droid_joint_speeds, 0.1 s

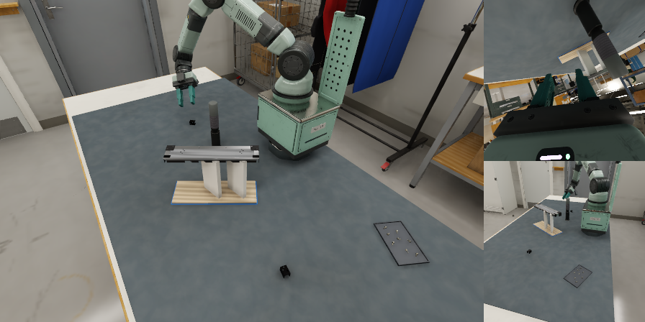R joints 54 51 -6 98 -134 -75 44, 342 -303 950, 32 71 -62, -78 58 26, 43. Camera 703 676 1482, -42 -64 -65, -84 55 0

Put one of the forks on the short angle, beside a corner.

[0.27, 0.33, -0.08, -0.26, 0.06, 0.21, -0.49, 0.55]
